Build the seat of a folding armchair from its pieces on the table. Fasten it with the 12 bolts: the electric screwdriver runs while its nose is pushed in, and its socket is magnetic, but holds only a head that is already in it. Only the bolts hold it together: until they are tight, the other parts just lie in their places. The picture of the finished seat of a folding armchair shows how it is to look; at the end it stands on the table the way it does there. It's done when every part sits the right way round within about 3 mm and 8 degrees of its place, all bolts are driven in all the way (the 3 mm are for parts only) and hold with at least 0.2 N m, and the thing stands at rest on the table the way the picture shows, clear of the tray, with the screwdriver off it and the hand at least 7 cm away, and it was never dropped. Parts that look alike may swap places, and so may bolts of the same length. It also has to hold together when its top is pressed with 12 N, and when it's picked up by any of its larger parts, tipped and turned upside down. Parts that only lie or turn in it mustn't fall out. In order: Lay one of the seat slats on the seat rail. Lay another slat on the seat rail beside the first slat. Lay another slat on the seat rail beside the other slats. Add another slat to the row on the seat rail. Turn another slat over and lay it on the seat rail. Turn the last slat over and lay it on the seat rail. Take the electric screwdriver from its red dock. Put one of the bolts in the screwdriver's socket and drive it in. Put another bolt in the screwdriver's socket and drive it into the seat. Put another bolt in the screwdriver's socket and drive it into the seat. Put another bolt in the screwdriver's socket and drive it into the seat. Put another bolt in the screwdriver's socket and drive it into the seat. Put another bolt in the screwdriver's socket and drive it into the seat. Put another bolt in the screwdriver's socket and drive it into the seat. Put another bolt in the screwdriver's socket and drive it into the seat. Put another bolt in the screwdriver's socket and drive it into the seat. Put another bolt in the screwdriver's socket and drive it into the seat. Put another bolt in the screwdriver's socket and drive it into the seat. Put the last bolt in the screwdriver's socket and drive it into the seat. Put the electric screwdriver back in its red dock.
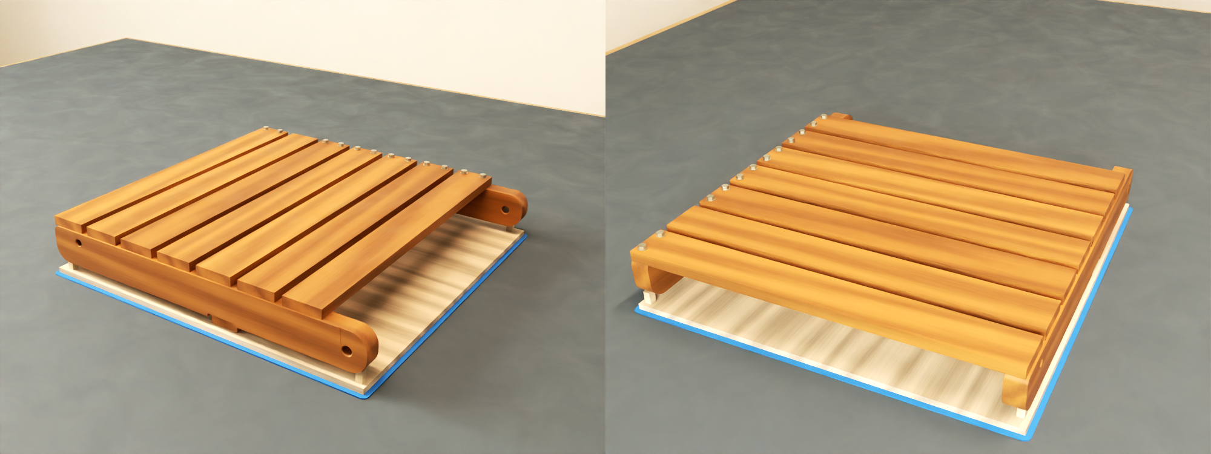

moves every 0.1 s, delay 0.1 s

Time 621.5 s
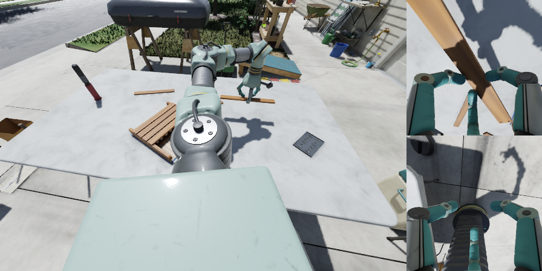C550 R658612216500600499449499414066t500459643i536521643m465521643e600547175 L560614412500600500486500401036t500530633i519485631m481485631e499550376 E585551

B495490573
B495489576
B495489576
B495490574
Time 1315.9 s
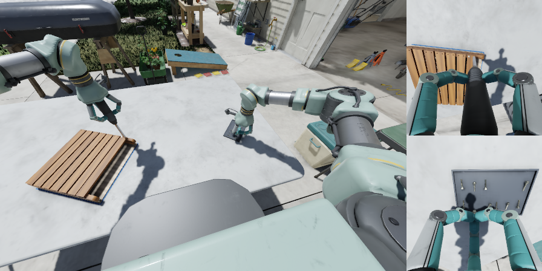C551 R550640371500600501585500553000t500493633i507504633m494504631e600560325 L400596357502600501590498543029t500525633i517490633m480489632e387531287 E485550

L500510498i499500500
L500511498t500499500m500499500
L499512498t500497499i497502498m503502499
L499514498t500496499i495503497m505503498
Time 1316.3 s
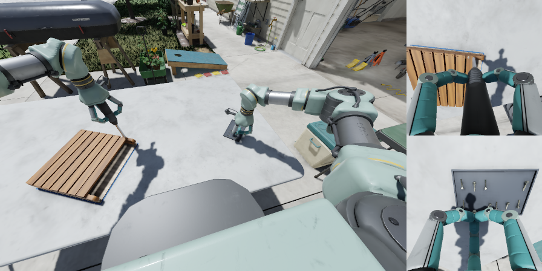C550 R550640371500600501585500553000t500493633i507504633m494504631e600560326 L400597357502600501590498543030t500525632i518490633m480488632e386532287 E485550

L499515498t500498499i498501499m502502499
L499517498t500501500i500500501m500500501
L498518498m500500501
L498519498t500499500i500501500m501501500
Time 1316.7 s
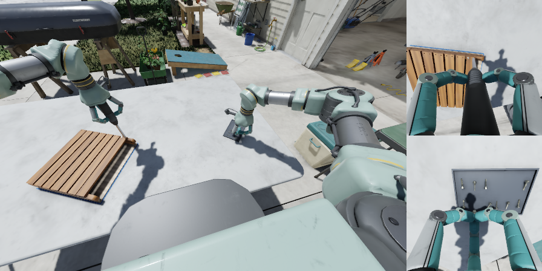C550 R550640372500600501585500553000t500493633i507504633m494504631e599560326 L400598358502600502590498543030t500525632i517489633m479488632e386533288 E485550

L498520497t500491497i490506494m510506494
L498520497t500485492i482511486m519511487
Lt500482489i478513481m523513482
L497520497
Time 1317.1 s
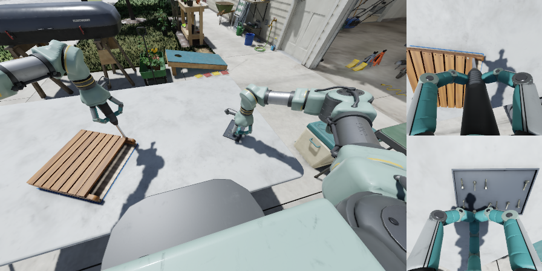C550 R549640372500600501585500553000t500493633i507504633m494504631e599560327 L400598358502600502590498543028t500523632i516490632m480488632e386533289 E485550

L497521497
hold
hold
hold
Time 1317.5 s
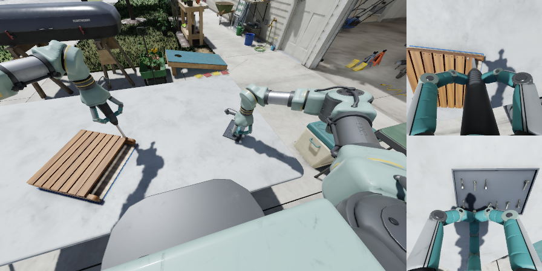C550 R549640372500600501585500553000t500493633i507504633m494504631e599560327 L399598358502600502590497543028t500523632i516490632m480488632e386534289 E485550

hold
hold
L498521496
hold
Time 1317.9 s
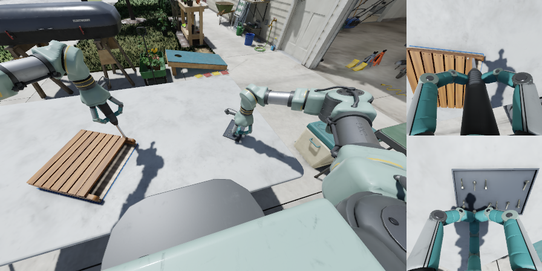C550 R549640372500600501585500553000t500493633i507504633m494504631e599560327 L399598358502600502590497543028t500523632i516490632m480488632e386534289 E485550

hold
L497521497
hold
hold
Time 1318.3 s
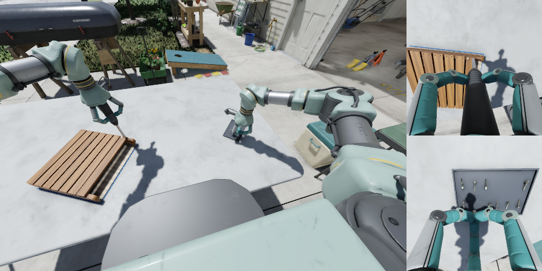C550 R549640372500600501585500553000t500493633i507504633m494504631e599560327 L399599358502600502590497543028t500523632i516490632m480488632e386534289 E485550

hold
hold
hold
L498521496
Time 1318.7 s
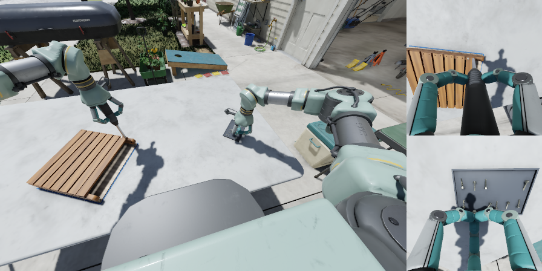C550 R549640372500600501585500553000t500493633i507504633m494504631e599560327 L399599358502600502590497543028t500523632i516490632m480488632e386534289 E485550

hold
hold
hold
hold
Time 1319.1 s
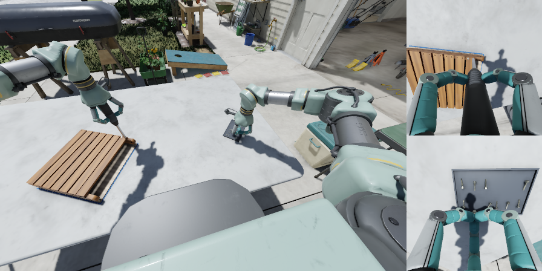C550 R549640372500600501585500553000t500493633i507504633m494504631e599560327 L399599358502600502590497543028t500523632i516490632m480488632e386534289 E485550

L497521497
hold
hold
L498521496
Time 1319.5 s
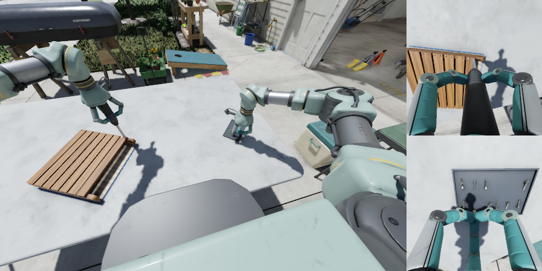C550 R549640372500600501585500553000t500493633i507504633m494504631e599560327 L399599358502600502590497543028t500523632i516490632m480488632e386534289 E485550

hold
hold
L498521497
hold
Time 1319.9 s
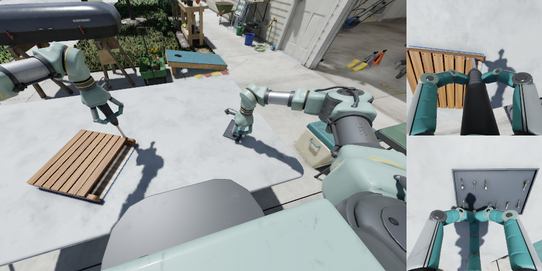C550 R549640372500600501585500553000t500493633i507504633m494504631e599560327 L399599358502600502590497543028t500523632i516490632m480488632e386534289 E485550

hold
hold
L497521496
L498521496
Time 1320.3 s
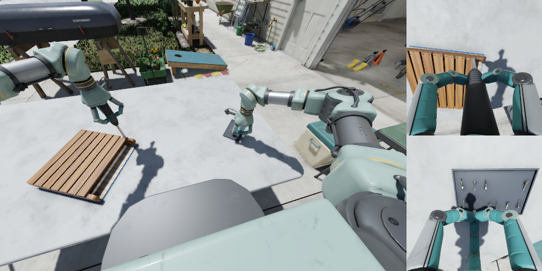C550 R549640372500600501585500553000t500493633i507504633m494504631e599560327 L399599358502600502590497544028t500523632i515489632m479489632e386534289 E485550

hold
hold
L498522497
hold
